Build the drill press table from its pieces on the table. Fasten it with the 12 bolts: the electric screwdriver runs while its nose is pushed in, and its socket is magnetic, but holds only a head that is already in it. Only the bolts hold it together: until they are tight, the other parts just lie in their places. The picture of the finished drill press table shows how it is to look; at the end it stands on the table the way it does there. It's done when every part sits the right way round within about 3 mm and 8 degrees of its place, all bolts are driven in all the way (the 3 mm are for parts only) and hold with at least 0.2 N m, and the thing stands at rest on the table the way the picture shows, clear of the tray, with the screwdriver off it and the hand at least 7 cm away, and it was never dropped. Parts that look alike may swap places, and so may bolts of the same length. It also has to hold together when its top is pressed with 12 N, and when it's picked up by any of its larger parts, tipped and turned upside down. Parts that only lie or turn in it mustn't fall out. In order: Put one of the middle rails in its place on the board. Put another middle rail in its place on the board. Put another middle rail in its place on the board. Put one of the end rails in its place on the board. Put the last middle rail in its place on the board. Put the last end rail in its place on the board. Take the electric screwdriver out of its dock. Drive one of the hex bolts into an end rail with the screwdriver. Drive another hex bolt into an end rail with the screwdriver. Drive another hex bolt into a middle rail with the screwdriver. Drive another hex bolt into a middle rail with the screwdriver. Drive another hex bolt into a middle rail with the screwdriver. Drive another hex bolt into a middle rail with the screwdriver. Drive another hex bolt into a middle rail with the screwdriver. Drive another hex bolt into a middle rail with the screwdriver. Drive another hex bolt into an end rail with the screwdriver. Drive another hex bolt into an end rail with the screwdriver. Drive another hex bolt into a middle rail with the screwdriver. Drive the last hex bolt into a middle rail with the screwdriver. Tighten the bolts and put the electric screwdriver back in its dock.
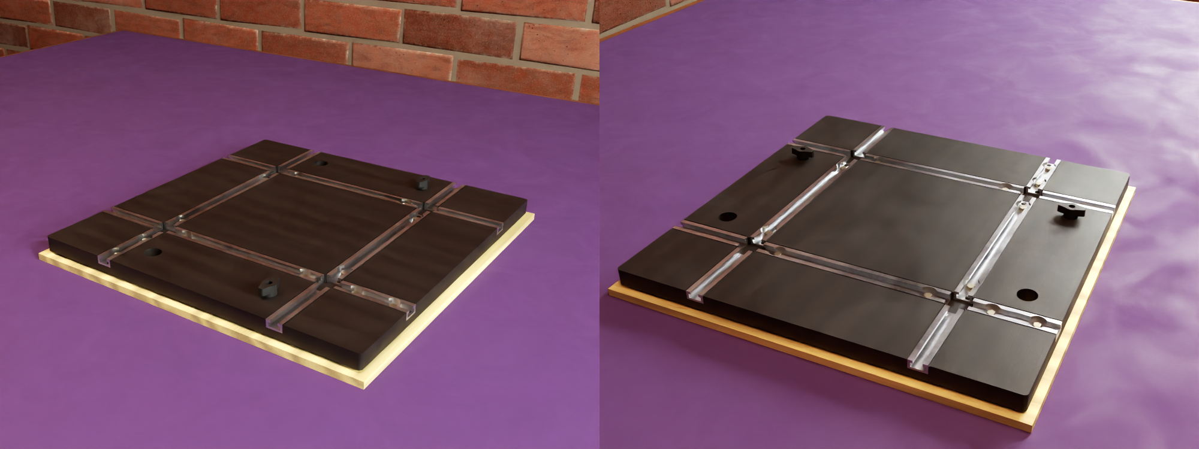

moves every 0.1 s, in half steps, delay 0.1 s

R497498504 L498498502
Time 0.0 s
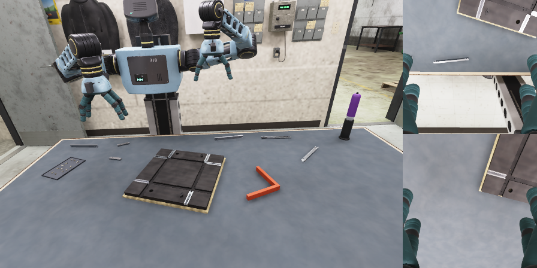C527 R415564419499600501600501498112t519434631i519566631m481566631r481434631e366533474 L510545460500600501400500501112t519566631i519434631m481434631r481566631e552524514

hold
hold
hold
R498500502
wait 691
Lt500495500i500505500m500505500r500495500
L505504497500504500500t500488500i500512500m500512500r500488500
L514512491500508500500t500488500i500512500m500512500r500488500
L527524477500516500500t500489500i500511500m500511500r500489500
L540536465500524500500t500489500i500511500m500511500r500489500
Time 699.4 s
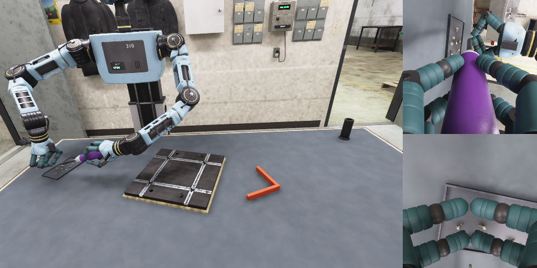C527 R330627441487599501513500599003t519490609i519509609m481509609r481491609e295542496 L382612432405530512469405498011t519513630i519486630m481490629r481510629e482573481

R510496500498458498500 L600446470470510477500i503521489m503516492r503486493
R510496500498452498500 L611442468468514475500i503521489m503516492r503486493
R510496500500450498500 L615442467467516473500i503521489m503516492r503486493
R508496500500450498500 L618442465467518473500i503521489m503516492r503486493
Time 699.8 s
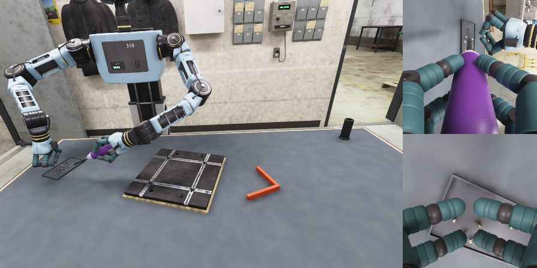C527 R331627440489599498489501599006t519489609i519511609m481511609r481489609e295541496 L398605427411544512457411515011t519513630i519486630m481490629r481510629e496565478

R508498500500452500500 L618444463467520471500i503521489m503516492r503486493e562434488
R510498500498452500500 L618446463467520471500i503521489m503516492r503486493
R510498500498450500500 L618448463468522469500i503521489m503516492r503486493
R510498500498450500500 L618450463468524469500i503521489m503516492r503486493
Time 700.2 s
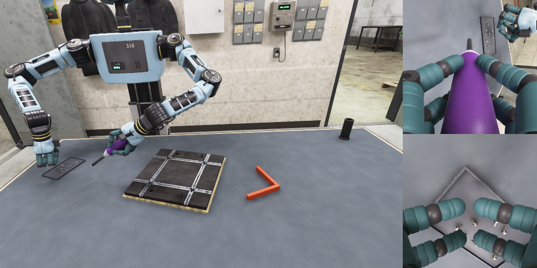C527 R332627440490599495461501592006t519489609i519511609m481511609r481489609e295541497 L418596421421561510446424536011t519513630i519486630m481490629r481510629e507555477

R508498500500450500500 L616452461468528469500i503521489m503516492r503486493
R508500500500450500500 L617456459468530467500i503521489m503516492r503486493
R508500500498450500500 L617458459471530465500i503521489m503516492r503486493
R510500502498452502500 L621462460471532463500i503521489m503516492r503486493
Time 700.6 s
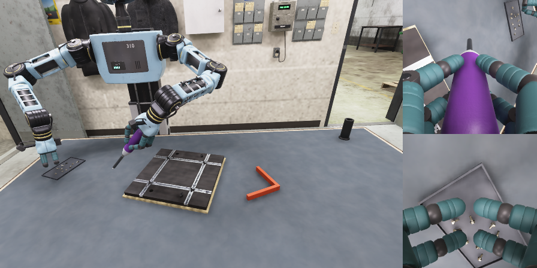C527 R333627439492599492436501577006t519489609i519511609m481511609r481489609e294540497 L437590414435576509441443558011t519513630i519486630m481490629r481510629e512546476

R509502504498454502500 L620466462471534463500i503521489m503516492r503486493e509452488
R507508504498460502500 L620470462473536464500i503521489m503516492r503486493
R506514501498468502500 L620472462475538462500i503521489m503516492r503486493
R504520501500478502500 L621476460478540461500i503521489m503516492r503486493
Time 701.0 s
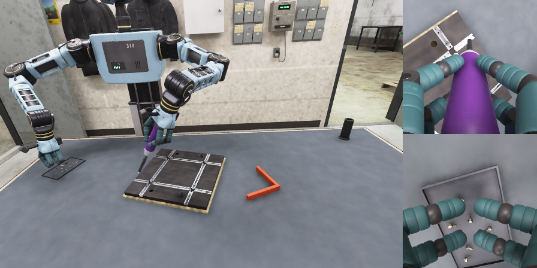C527 R334628439494599489419501558006t519489609i519511609m481511609r481489609e294540497 L457585407453588506445466576011t519513630i519486630m481490629r481510629e515539475

R502522502500486500500 L621478458480542459500i503521489m503516492r503486493
R502524502500492500500 L624486456482542459500i503521489m503516492r503486493
R500522502 L621490458484542458500i503521489m503515492r503486493
R500516502 L614498463486542460500i503521489m503515492r503486493
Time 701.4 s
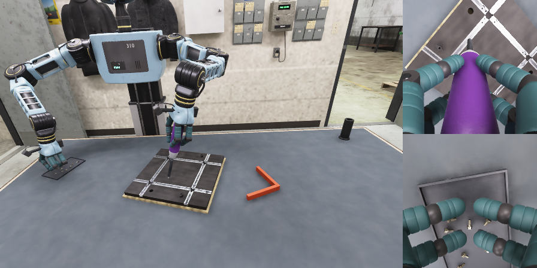C527 R335632439494599489414501551006t519489609i519511609m481511609r481489609e295541496 L478583400475597503460486591011t519513630i519486629m481491629r481510629e514533472

R500510502 L601506466489538463500i503521489m503515492r503486493
L583516473492532470500i503521489m503515492r503487493
R500502502 L564524479495524476500i503521489m503515492r503487493
L539526488497516483500i503521489m503515492r503487493
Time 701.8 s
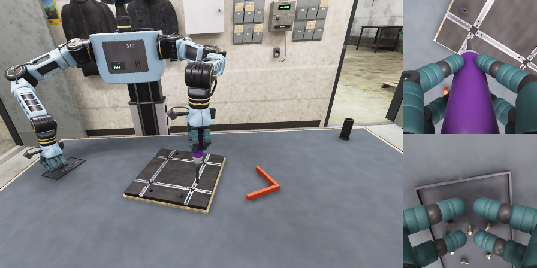C527 R335634439494599489414501551006t519489609i519511609m481511609r481489609e295542496 L495585394494600501478498597011t519513630i519487629m481491629r481510629e511531469

L521524496i503521489m503515492r503487493e489500492
L510520500i503521489m503515492r503487493
L504512503i503521489m503515492r503487493
L501506504i503521489m503515492r503487493
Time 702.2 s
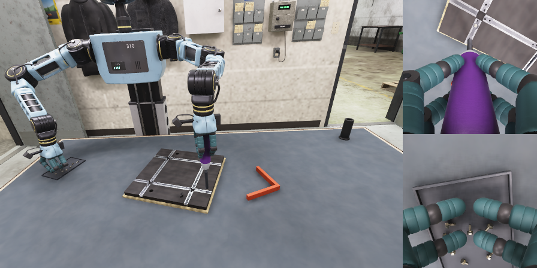C527 R335634439494599489414501551006t519489609i519511609m481511609r481489609e295543496 L499589392500600501483499599011t519513630i519487629m481491629r481510629e510531468

Li503521489m503515493r503487494
Li503521489m503515493r503487494
Lt498487494i503521489m503515493r503487494
Li503521489m503515492r503486493
Li503521489m503515492r503486493
Lt499487494i503521489m503515492r503487493
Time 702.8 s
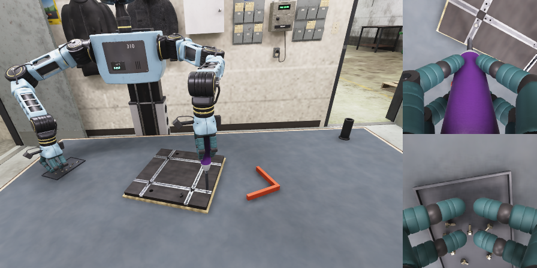C527 R335634439494599489414501551006t519489609i519511609m481511609r481489609e295543496 L499590392500600500483500599011t519514630i519487629m481491629r481510629e510531469

Li503521489m503515492r503487494
Li503521489m503515492r503487494
Li503521489m503515493r503487494
Li503521489m503515492r503487493
Li503521489m503515492r503487493
Li503521489m503515493r503487494
